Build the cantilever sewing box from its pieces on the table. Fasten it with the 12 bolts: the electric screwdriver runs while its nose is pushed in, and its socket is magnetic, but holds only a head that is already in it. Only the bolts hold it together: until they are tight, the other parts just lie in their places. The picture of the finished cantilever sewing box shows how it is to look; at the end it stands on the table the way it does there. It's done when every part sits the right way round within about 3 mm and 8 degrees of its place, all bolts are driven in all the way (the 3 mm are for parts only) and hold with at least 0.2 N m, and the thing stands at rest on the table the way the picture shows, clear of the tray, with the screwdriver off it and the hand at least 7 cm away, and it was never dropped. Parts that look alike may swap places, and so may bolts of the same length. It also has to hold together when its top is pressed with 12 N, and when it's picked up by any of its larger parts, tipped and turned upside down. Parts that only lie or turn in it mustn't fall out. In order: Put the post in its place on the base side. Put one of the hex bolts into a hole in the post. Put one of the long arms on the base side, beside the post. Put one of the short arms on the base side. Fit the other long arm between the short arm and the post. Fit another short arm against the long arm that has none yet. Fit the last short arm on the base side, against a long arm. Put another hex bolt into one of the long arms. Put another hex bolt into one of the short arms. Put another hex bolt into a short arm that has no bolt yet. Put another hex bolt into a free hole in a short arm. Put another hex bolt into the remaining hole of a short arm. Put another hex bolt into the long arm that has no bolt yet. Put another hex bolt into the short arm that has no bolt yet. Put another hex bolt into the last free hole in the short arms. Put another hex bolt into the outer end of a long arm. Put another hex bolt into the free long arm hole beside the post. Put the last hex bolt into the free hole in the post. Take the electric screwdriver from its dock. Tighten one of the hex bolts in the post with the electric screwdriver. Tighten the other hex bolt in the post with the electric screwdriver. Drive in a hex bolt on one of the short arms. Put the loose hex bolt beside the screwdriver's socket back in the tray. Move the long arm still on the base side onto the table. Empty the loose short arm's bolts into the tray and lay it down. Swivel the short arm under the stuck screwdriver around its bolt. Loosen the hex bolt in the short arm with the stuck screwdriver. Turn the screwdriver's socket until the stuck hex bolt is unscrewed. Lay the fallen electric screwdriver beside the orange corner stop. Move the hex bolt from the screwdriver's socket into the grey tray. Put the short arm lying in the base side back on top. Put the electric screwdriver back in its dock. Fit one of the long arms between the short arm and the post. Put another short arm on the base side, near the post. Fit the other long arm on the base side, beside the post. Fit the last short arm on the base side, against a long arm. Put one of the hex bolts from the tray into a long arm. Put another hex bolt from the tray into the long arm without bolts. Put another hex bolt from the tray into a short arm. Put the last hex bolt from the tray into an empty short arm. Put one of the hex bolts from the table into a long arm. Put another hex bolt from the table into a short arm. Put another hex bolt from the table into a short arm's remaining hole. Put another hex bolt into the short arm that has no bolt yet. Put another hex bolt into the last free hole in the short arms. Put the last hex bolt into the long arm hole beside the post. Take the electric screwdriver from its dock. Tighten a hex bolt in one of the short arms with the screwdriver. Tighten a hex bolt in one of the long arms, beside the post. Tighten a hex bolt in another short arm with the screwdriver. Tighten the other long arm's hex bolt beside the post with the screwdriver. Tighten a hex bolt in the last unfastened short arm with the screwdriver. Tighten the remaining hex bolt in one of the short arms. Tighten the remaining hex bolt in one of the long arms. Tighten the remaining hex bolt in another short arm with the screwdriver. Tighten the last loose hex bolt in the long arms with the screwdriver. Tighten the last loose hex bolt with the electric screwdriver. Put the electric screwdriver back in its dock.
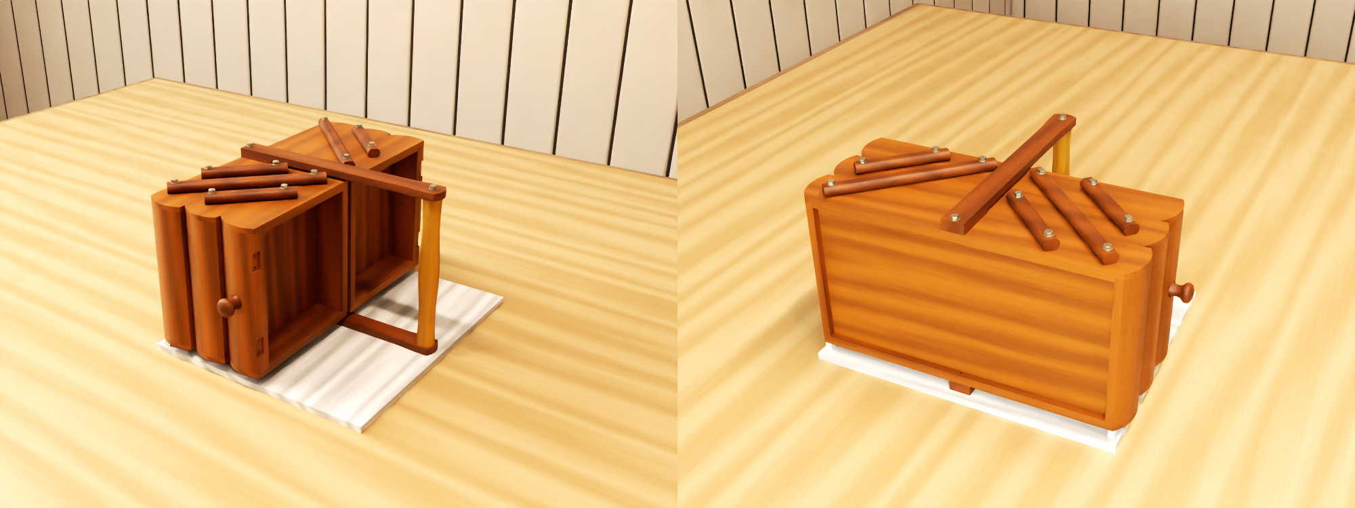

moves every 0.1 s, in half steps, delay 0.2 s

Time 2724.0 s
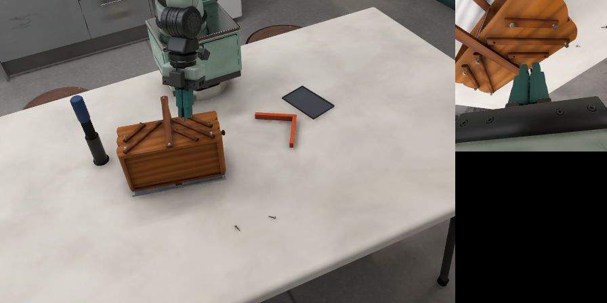C544 R456678468488592464590495457006e476555532

R490522507
R499516501499502501500
R501508499
hold
